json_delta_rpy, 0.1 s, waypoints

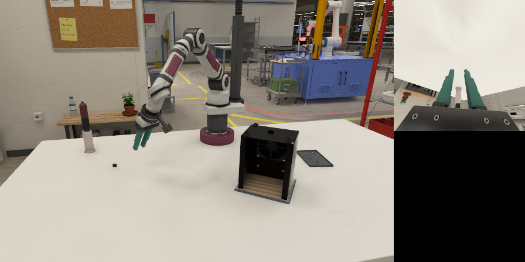R 267 -372 112, -37 -31 -88, 64 -77 0, 25. Camera 1206 -345 497, -92 19 -34, 20 98 -1

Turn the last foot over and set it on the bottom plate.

{"arm": {"position": {"x": -27.6, "y": -37.9, "z": -25.3}, "rotation": {"roll": -6.0, "pitch": 7.1, "yaw": 0.1}}}
